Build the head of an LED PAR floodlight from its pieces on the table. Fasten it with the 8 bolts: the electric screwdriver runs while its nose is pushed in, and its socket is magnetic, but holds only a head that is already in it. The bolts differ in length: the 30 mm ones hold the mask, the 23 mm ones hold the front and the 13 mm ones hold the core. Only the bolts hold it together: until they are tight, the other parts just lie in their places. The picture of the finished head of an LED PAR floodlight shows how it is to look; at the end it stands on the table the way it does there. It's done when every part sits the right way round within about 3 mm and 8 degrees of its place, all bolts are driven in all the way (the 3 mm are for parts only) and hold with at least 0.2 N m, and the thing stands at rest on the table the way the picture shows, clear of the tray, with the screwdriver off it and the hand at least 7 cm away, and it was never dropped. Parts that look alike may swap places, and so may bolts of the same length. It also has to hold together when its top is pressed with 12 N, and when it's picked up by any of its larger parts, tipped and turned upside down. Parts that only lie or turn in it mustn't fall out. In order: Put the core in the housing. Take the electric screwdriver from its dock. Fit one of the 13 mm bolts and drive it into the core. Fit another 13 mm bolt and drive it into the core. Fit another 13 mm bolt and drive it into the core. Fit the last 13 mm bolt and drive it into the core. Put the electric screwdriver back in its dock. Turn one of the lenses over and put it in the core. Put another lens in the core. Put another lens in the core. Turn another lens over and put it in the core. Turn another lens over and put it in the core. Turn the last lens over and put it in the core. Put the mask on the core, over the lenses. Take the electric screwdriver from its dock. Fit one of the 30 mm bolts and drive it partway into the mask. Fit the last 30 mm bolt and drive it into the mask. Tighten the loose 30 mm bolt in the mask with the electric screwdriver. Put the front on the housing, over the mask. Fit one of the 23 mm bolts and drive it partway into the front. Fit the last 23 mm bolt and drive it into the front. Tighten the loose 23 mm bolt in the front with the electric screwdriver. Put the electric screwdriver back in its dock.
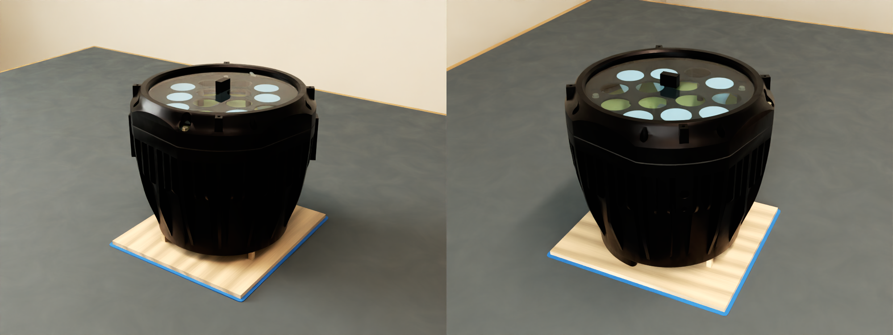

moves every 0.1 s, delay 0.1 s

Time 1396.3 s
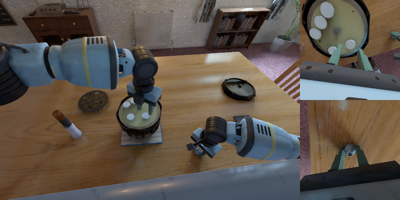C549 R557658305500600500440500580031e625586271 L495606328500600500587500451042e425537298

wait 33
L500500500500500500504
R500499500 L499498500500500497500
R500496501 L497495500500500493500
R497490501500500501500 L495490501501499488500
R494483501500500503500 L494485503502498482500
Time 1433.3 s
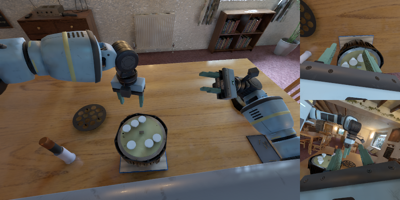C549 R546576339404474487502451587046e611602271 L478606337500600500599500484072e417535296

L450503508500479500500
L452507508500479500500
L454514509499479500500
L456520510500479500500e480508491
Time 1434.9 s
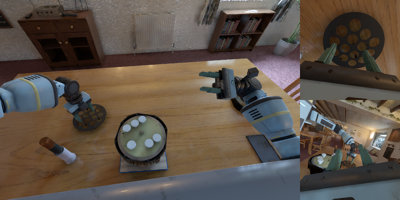C549 R546577340404474487501451587046e611602271 L412649350501600500551500586072e391558284

L496504500500498500500
hold
L500499500
hold
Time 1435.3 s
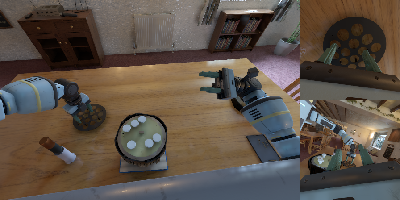C549 R546577340404474487501451587046e611602271 L411650350500600500549500587072e392560284

hold
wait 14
L500501500
L501502500
L501503500
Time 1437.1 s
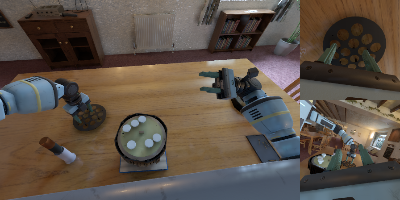C549 R546577340404474487501451587046e611602271 L411650350500600500549500587072e392560284

L501504500
L501505500
L501505500
L501505500
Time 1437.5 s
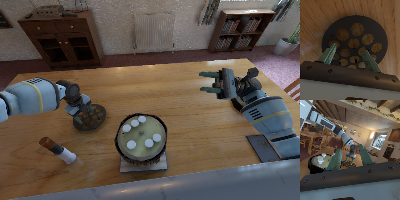C549 R546577340404474487501451587046e611602271 L411652350500600500549500587072e392561284

L501505500
L500504500
L500503500
L500502500
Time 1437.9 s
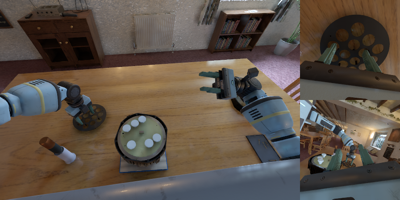C549 R546577340404474487501451587046e611602271 L411654350500600500549500587072e393562285

hold
L500500500
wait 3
L500500500500500500460
L500500500500500500460
L500500500500500500490
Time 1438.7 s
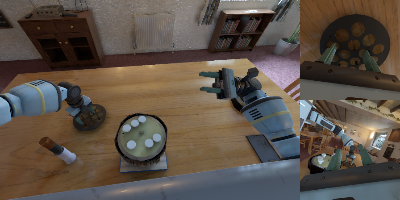C549 R546577340404474487501451587046e611602271 L411654350500600500549500587066e393563285

L500500500500500500490
L500500500500500500490
L500500500500500500490
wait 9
L500499500e500495501
L500496499
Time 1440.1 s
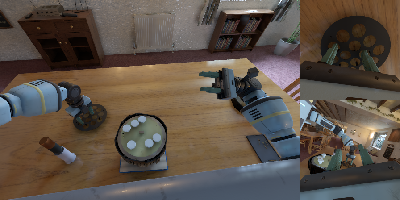C549 R546577340404474487501451587046e611602271 L411654350500600500549500587064e393563285

L500492499
L500488499
L500486500
L499487500
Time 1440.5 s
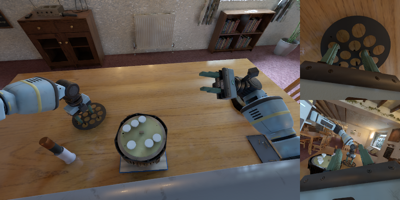C549 R546576339404474487501451587046e611602271 L412650349500600500549500587064e392559284

L499489501
L500491500
L500495500
L500498500
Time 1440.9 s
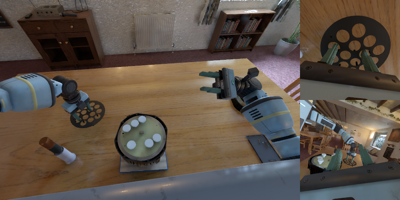C549 R546576339404474487501451587046e611602271 L411646349500600500549500587064e390557284

hold
hold
hold
B495500500
B483500500
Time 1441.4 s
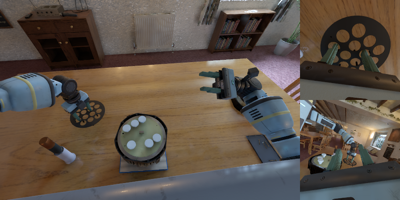C549 R546576339404474487501451587046e611602271 L411646349500600500549500587064e390556284

B468500499
B459500499
B459500499
L500499500 B469500500
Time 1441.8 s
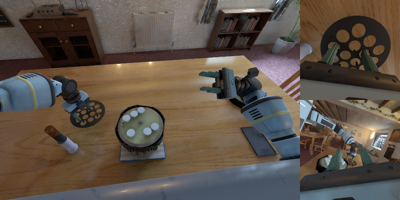C549 R546576340404474487501451587046e610602274 L411645350500600500549500587064e390557287

B486500500
hold
hold
hold
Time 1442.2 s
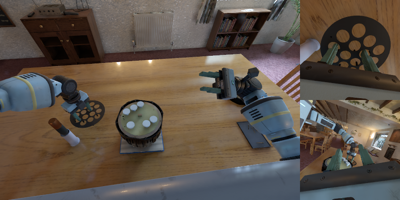C549 R546576339404474487502451587046e611602270 L411646349500600500549500587064e390556283

hold
hold
hold
hold
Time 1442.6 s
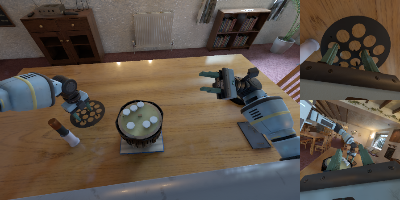C549 R546576339404474487501451587046e611602271 L411645349500600500549500587064e390556284

hold
hold
hold
hold
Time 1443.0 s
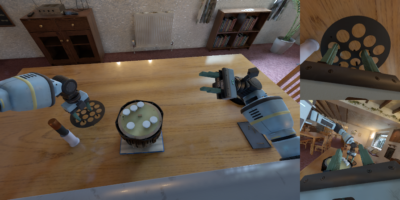C549 R546576339404474487501451587046e611602271 L411646349500600500549500587064e390556284

hold
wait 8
L501497500500502500500
L502493499500506500500
L505487499500510500500
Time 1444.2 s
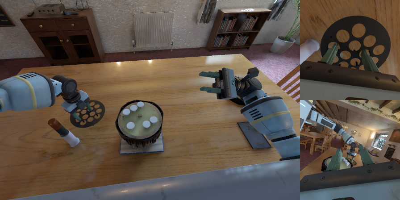C549 R546576339404474487501451587046e611602271 L411645349500600500551500586064e390556284

L508482498500515500500
L509476498500520500500
L510472498500524500500
L512469497499527500500
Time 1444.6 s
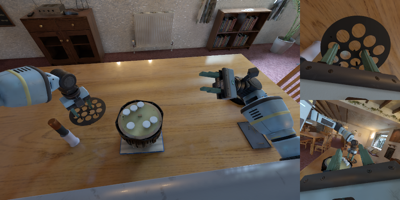C549 R546576339404474487501451587046e611602271 L415636349500600500571499570064e388552283

L514466497499528500500e498480500
L515466498500528500500
L515467498500527500500
L516467497500527500500
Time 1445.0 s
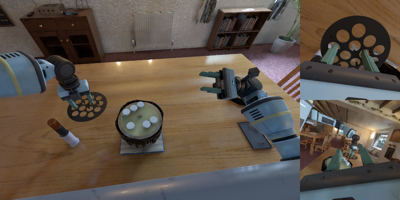C549 R546576339404474487501451587046e611602270 L421621347500600500594500534064e387544282

L517470495499528500500
L519472496499528500500e505485501
L522473497500528500500
L524476496500528500500
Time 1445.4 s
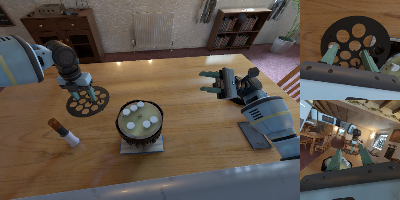C549 R546576339404474487502451587046e611602271 L429608346500600500600500492064e388538282

L526479495500527500500
L529481494500527500500e511489506
L531484493500528500500
L532489493499528500500
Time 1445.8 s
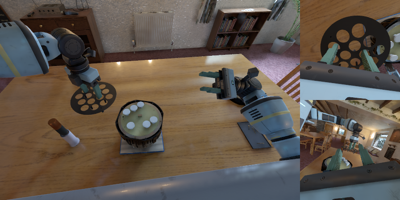C549 R546576339404474487501451587046e611602271 L441599344500600500587500451064e392533284

L533493494499528500500
L534496493500527500500
L535497492500527500500e517497509
L535499492500528499500
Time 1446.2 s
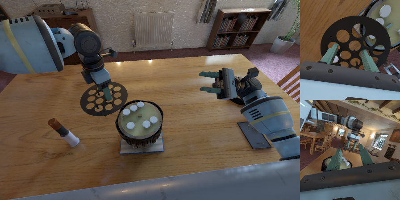C549 R546576339404474487501451587046e611602271 L456596340499600500559500419064e398532288

L535501492500528499500
L535502492500528500500
L534503492500527500500e523500509
L534504492500527500500
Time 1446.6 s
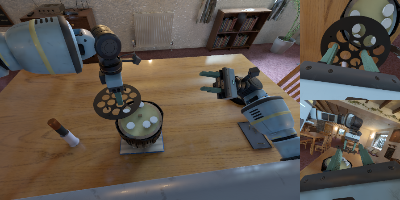C549 R546576339404474487501451587046e611602270 L471596336500600500520500402064e407532292

L534504492500528500500
L532507492500527500500
L530507493501525500500
L526510493500521499500
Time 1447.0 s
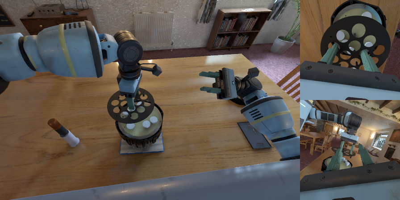C549 R546576339404474487501451587046e611602271 L486599333499600500478500402064e418534296

L521512495500517499500e517505504
L514514497500511500500
L508513498501506500500
L503512498500503500500
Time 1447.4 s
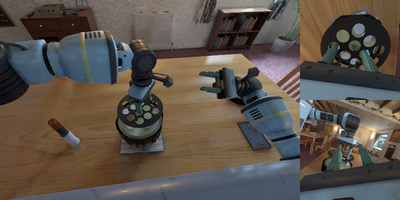C549 R546576339404474487501451587046e611602271 L494604332500600500457500410064e425537298

L500508499
L499505500
hold
hold
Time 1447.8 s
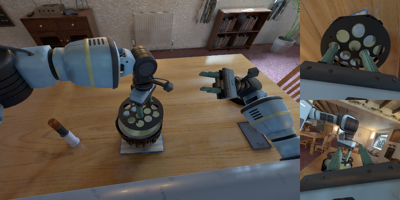C549 R546576339404474487501451587046e611602271 L494607331500600500455500411064e426539298

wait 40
L500501500
L500502500
L500503500
L500505500
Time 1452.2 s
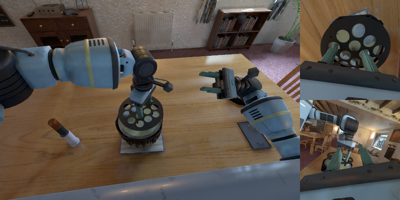C549 R546576339404474487501451587046e611602271 L494608331500600500455500410064e426540298

L500506500
L500505499
L499505499
L497505499
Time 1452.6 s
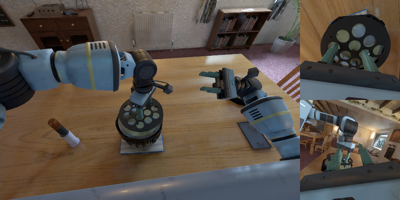C549 R546576339404474487501451587046e611602271 L494610331500600500455500410064e426541299

L497503498
L497500497
L497500498
L498500499
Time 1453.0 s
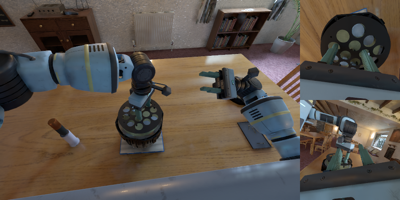C549 R546576339404474487501451587046e611602271 L493611330500600500455500410064e424542298

L499501499
hold
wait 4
L500501500
hold
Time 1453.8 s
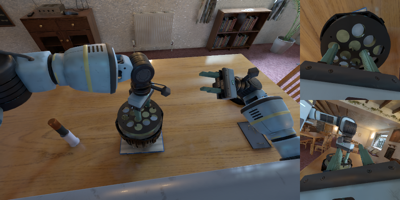C549 R546576339404474487501451587046e611602271 L493612330500600500455500410064e424542298

L500502499
L500503500
L500504501
L501504501
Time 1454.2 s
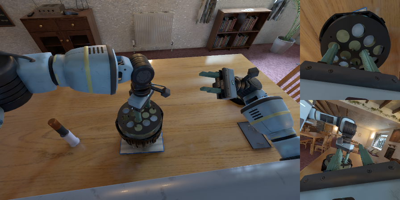C549 R546576339404474487501451587046e611602271 L492613330500600500456500410064e424542298

L500504500
L500503499
L500502500
hold
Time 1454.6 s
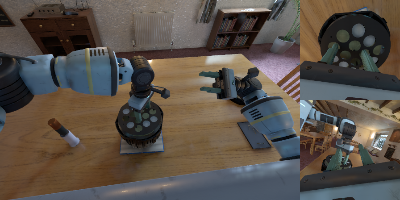C549 R546576339404474487501451587046e611602271 L493614330500600500455500410064e424543298

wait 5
L500501500
L500502500
hold
hold
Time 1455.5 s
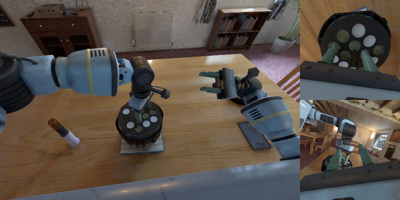C549 R546576339404474487501451587046e611602271 L493615330500600500455500410064e424544298

L500501499
hold
L501501500
hold
hold
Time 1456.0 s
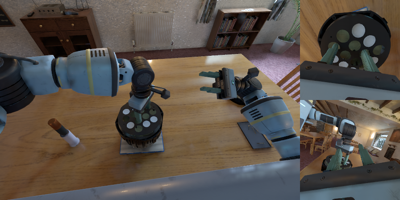C549 R546576339404474487501451587046e611602271 L493615330500600500455500410064e424544298

L500501500
hold
L500502500
L500502499
L501502499
L501502500
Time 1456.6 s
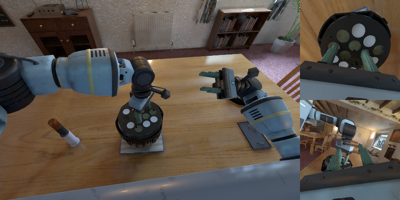C549 R546576339404474487501451587046e611602271 L493615330500600500455500410064e424544299

hold
L500502501
L499502501
L499502500
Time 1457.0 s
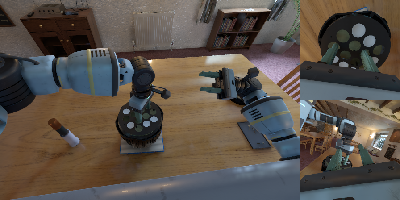C549 R546576339404474487501451587046e611602271 L493615330500600500455500410064e424544299

L499502499
hold
L500502499
L501502500
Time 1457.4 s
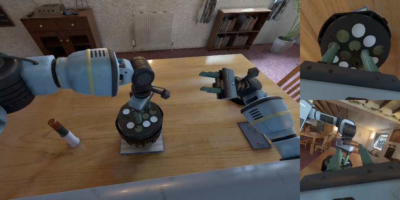C549 R546576339404474487501451587046e611602271 L493615330500600500455500410064e424544298

L501502501
L500502501
L499502501
L499502500
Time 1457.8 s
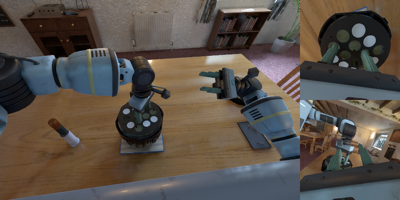C549 R546576339404474487501451587046e611602271 L493615330500600500455500410064e424544299

L499502499500501500500
hold
hold
hold
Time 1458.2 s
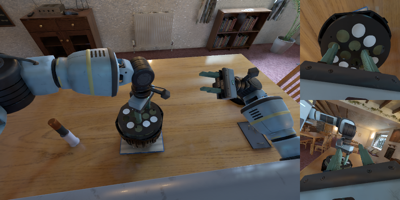C549 R546576339404474487501451587046e611602271 L493615330500600500455500411064e424544298

hold
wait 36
L500502500499500500500
L499501499
L500500499
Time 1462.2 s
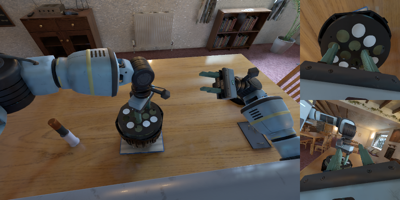C549 R546576339404474487501451587046e611602271 L493615330500600500455500411064e424544299

L501501501
hold
L501501502
L499501501e500497500
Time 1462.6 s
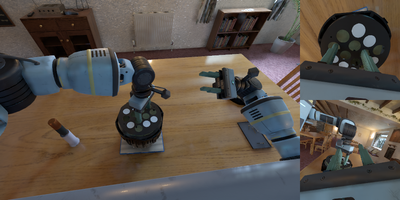C549 R546576339404474487501451587046e611602271 L493615330500600500455499411064e425544299

L498500500
L498500499
L499500499500499500500
hold
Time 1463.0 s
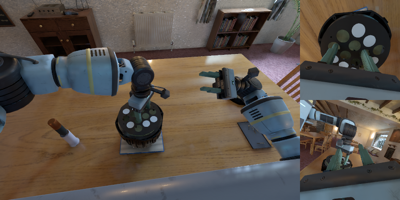C549 R546576339404474487501451587046e611602271 L492615330500600500455500411064e424543298

L501500500
hold
L501500501
L500501501
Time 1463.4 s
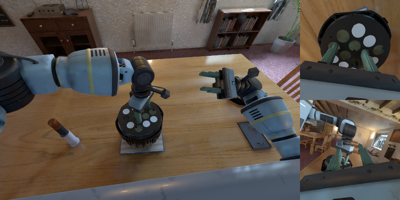C549 R546576339404474487501451587046e611602271 L493615330500600500455500410064e424543298

L499501500
L499501499
L500501498
hold
